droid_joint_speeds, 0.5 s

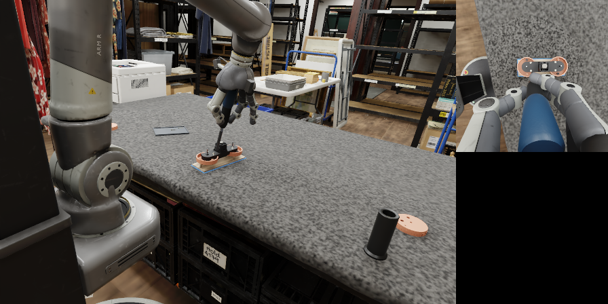R joints -5 -2 -17 112 -7 82 -26, 483 -12 185, 7 27 -96, 97 -25 0, 19, tips 0 -18 174, 30 3 177, 0 24 176, -30 95 176. Torso joints 535. Base. Camera -186 -488 427, 76 52 -40, 59 -81 7

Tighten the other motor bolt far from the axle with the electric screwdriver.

[0.02, 0.02, -0.03, 0.03, 0.05, 0.01, -0.16, 0.97, 0.000, 0.000, 0.000, 0.000, 0.000, 0.000, 0.000, 0.000, 0.000, 0.000, 0.000, 0.000, 0.000, 0.000, 0.000, 0.000]
